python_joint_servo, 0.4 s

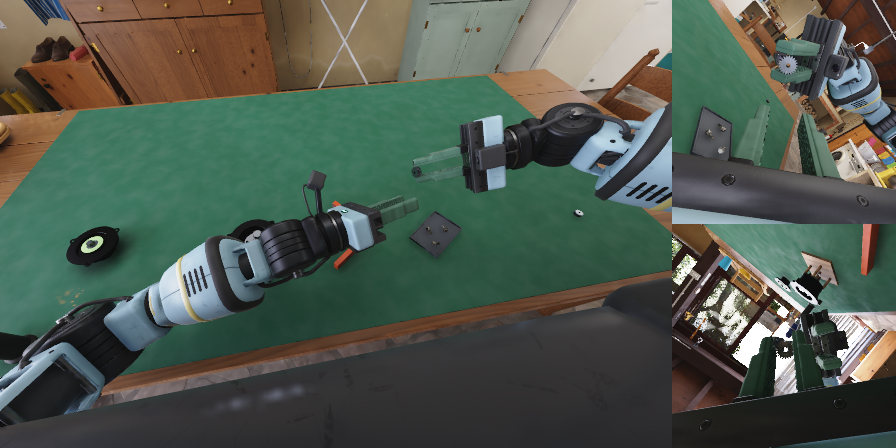R joints 113 74 -93 109 -23 45 43, 487 -216 206, 14 94 -31, -62 -16 -77, 17. L joints 76 17 -71 110 -148 16 58, 440 -174 177, 26 -97 0, -74 -20 64, 29. Torso joints 364. Head -10 55. Camera 200 -13 495, 57 -10 -82, -17 -98 0
right.servo_j([1.973, 1.290, -1.622, 1.907, -0.399, 0.788, 0.743])
right.gripper.move(0.017)
left.servo_j([1.328, 0.292, -1.243, 1.917, -2.589, 0.287, 1.016])
left.gripper.move(0.029)
torso.move(0.364)
head.move(-0.175, 0.959)

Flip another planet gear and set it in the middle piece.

right.gripper.move(0.013)
left.servo_j([1.404, 0.281, -1.234, 1.870, -2.467, 0.281, 0.962])
head.move(-0.174, 0.960)
